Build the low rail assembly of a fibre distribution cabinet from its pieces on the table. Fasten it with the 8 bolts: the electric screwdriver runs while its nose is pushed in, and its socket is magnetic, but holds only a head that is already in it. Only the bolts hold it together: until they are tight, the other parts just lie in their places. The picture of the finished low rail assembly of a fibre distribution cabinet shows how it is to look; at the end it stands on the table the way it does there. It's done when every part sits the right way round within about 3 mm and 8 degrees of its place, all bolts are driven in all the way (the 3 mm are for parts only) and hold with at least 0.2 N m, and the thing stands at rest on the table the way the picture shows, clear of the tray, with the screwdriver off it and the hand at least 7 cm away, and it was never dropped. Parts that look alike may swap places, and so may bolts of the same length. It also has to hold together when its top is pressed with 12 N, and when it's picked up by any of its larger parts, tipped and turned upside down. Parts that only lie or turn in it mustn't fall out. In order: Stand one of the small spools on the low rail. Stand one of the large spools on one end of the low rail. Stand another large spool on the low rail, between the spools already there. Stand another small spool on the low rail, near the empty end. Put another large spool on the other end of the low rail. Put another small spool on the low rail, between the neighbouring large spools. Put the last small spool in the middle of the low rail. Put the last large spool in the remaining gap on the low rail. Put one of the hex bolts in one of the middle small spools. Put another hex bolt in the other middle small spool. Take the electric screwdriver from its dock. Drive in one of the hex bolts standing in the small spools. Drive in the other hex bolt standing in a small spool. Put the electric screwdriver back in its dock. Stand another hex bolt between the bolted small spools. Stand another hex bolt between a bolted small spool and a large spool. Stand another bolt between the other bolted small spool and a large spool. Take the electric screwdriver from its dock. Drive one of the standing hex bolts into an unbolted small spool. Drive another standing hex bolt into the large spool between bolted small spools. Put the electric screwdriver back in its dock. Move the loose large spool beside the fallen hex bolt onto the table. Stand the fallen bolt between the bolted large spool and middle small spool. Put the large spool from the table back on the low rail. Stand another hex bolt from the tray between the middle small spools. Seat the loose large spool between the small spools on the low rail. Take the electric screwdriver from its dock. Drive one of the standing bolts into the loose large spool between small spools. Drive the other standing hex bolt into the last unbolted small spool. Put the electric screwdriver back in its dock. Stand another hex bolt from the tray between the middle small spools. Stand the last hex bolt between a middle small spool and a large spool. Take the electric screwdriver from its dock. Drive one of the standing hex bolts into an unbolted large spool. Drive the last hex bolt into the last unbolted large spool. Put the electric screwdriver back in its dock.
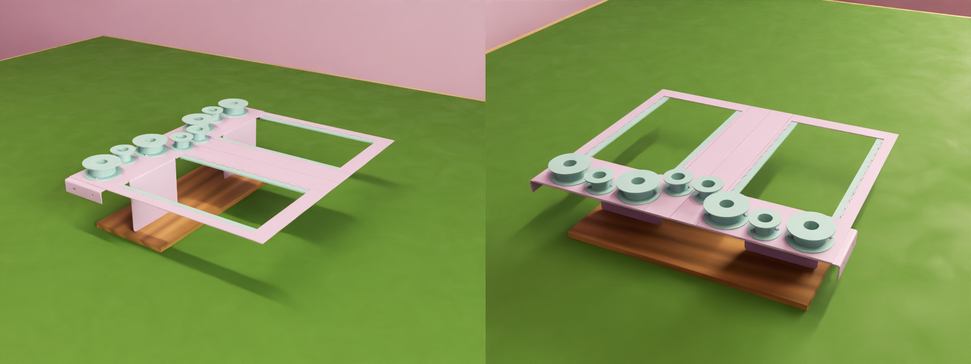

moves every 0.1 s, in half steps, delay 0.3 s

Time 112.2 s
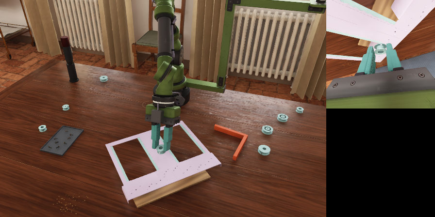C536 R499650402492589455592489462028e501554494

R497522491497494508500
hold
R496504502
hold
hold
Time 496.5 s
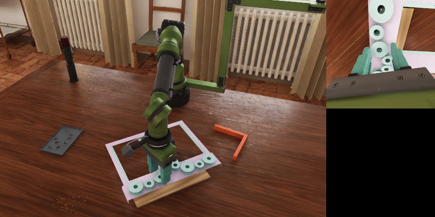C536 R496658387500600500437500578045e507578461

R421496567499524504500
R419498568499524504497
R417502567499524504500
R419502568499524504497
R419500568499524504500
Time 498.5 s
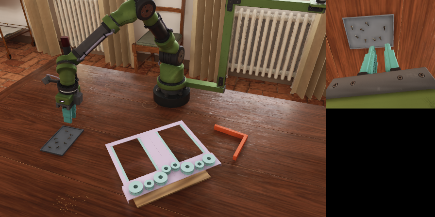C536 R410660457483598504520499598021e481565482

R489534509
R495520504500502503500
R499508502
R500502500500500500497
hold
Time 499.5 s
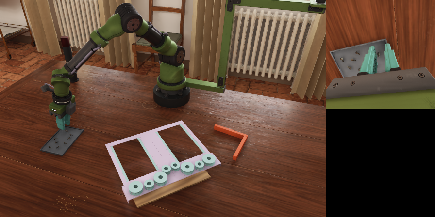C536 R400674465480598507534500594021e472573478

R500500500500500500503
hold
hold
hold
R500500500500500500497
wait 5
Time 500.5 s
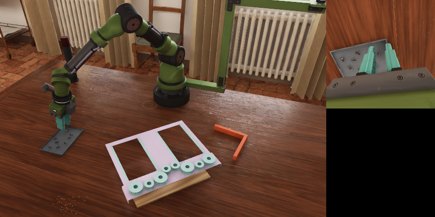C536 R400674465480598507534500594022e472573478

hold
R500500500500500500503
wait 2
R500500500500500500497
hold
R500500497
R498502496500500500497
R497504493
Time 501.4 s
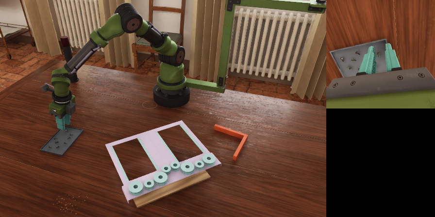C536 R400674465480598507534500594024e472573478

R497504493500502500497
R496504495
R498506496500500500497
R500506497
R498506499
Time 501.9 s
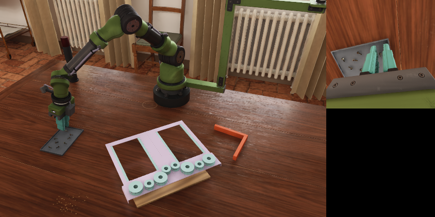C536 R399675463480598508535500594015e471574477

R498508499
R498508499
R500506500
R500504500500500500503
hold
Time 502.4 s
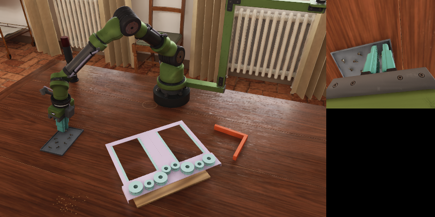C536 R399677463480598508535500594012e470575477

hold
hold
R500500500500500500497
hold
hold
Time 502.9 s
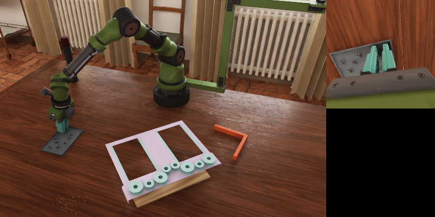C536 R399678463480598508535500594015e470576476

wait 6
R500500500500500500503
hold
R500500500500500500497
hold
R500500500500500500497
hold
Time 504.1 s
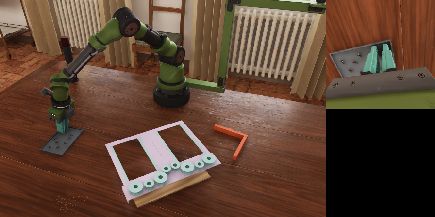C536 R399678463480598508535500594012e470576476

R500500500500500500497
hold
R500500500500500500497
hold
hold
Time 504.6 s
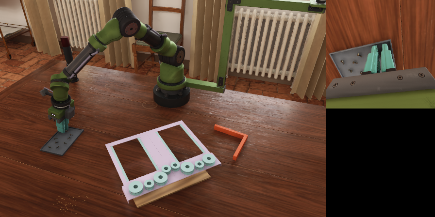C536 R399678463480598508535500594011e470576476

R500500500500500500507
hold
R500500500500500500497
hold
hold
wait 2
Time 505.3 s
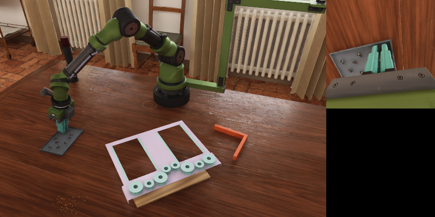C536 R399678463480598508535500594008e470576476

hold
R500500500500500500507
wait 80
R500488500
R501470498504500501500e517490497
R513452492508500503500
R530440482514500505500
R546436476517498507500
R555440470519498508500e571480482
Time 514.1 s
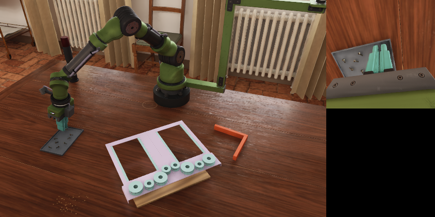C536 R399675462480598509535499594005e472574476

R563448466519500508500
R573460458519500511500
R581472454520498514500
R585480452519498515500e582506477
R586488453517498517500
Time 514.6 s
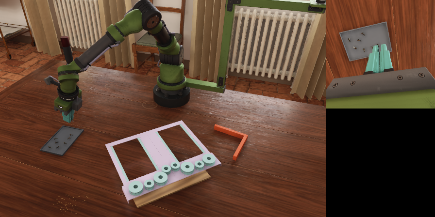C536 R412658455473594523534487593005e489569473

R585494452516498519500
R582498450513496519500
R582498450512496521500
R582498450511496522500e574536481
R583498448510496524500
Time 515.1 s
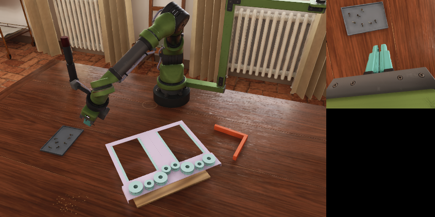C536 R433653443460584536535478591005e511570467

R585496447507494525500
R590496448507494525500
R590496448506494526500
R587496446503492527500e562560492
R585496445503492527500e548558490
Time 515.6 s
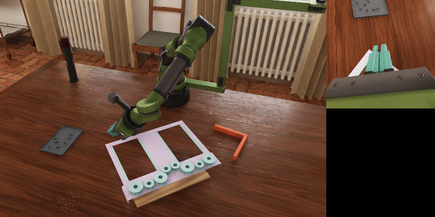C536 R458652428439568541536477590005e530580463

R585496445502492528500e531554487
R585494445499490529500e522552486
R586492443498488528500
R585490445496488527500
R581488447495490528500
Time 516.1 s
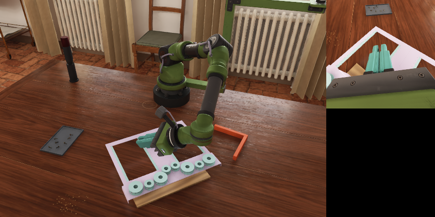C536 R483651412421548539535483592005e545595461

R571494454494490525500
R554510465495490521500
R532518478495492514500
R511520491497496508500
R501514496
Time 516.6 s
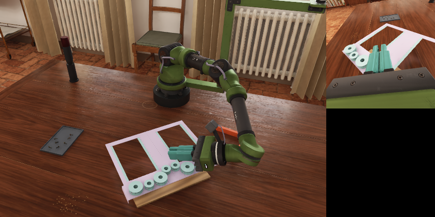C536 R506648398408527528528496596005e549615457

hold
R500500500
hold
hold
hold
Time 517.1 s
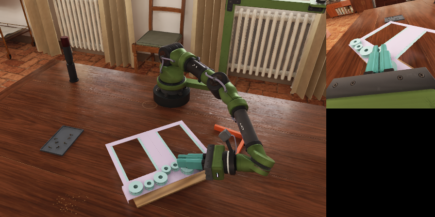C536 R510652395405520524524500597005e548624455

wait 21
R500504500
R497510500
R497510500
R500508500
R502508501
R499506504
R501504506
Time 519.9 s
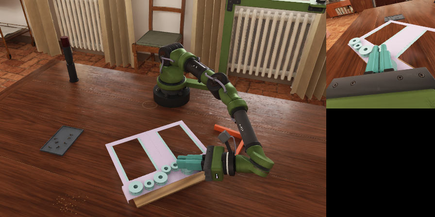C536 R510654395405520524524500597005e548625455

R504504505
R502504504
R500502503
hold
R500502500
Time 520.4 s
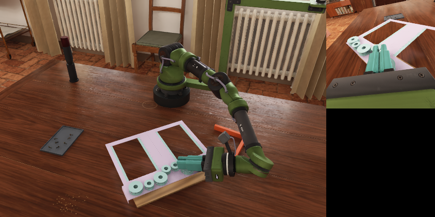C536 R510655396405521524524500597005e549625456

hold
R500500500
hold
hold
hold
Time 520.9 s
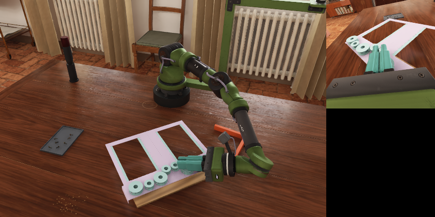C536 R510656396405521524524500597005e550625456

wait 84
R500500500498500499514
R500500500498500499505
R500500500500500500500
hold
R500500500500500500497
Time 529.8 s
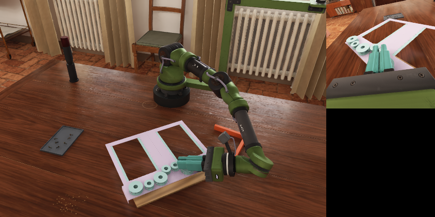C536 R510656396405521524524500597005e550624456

hold
hold
R498486503501502498497
R494470505502502494497
R476470513502504490500
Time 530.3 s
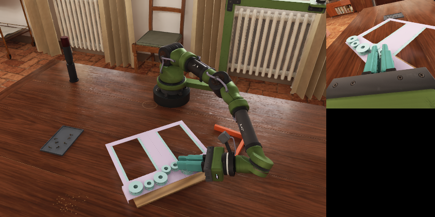C536 R510656396405521524524500597013e550624456

R454482524504508483504
R433494536503510478500e483414507
R421502543504512473500
R415506548503512471500
R411506550502510470500
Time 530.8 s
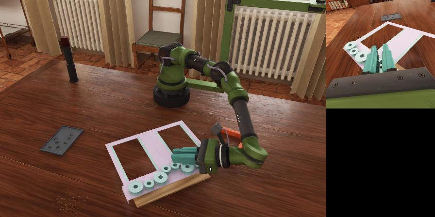C536 R505650399408528528528496596019e550613458

R412506549499510470500
R411504548497510469500
R409502546496510471500
R411502548495508472500
R412502546492506473500
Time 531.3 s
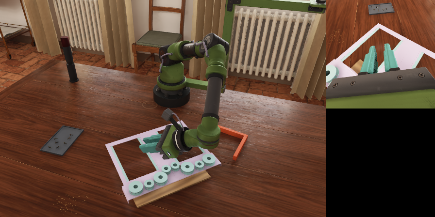C536 R484651411421549537534486593020e539590460

R413502544492506473500
R411504543491506474500
R408506541488506475500
R405504539487506476500
R404502536486504478500
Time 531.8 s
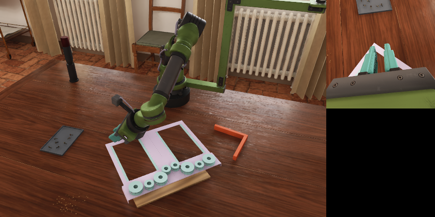C536 R456652425442572539537480591020e520575464

R407506535485504480500e433490516
R412512536482504480500
R413522534481502482500
R414532533481502485500
R421548533480502486500
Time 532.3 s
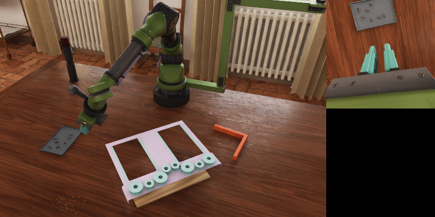C536 R433654435461586533537482591020e499570469

R431562530479502488500
R447560519481502492500
R466552510486502495500
R484538506491500496500
R494526501
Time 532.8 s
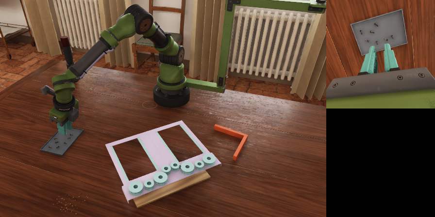C536 R408665445477596516538494592020e478573473

R500512500497500500500
R501504498
hold
hold
hold
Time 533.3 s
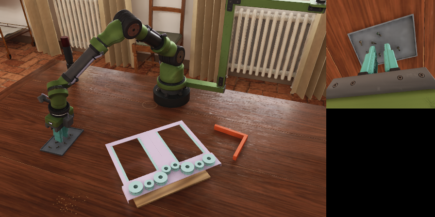C536 R403675447481598508538500592020e471576475

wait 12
R500500500500500500497
hold
R500502497
R498504496
R499504494
R498504496500500500497
R498506496
R498506496500500500497
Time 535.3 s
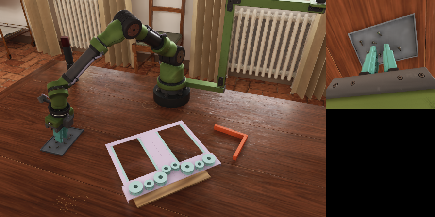C536 R403675446480598508538500592017e471577474

R498506499
R500508500
R500508500
R500506500
R499504502
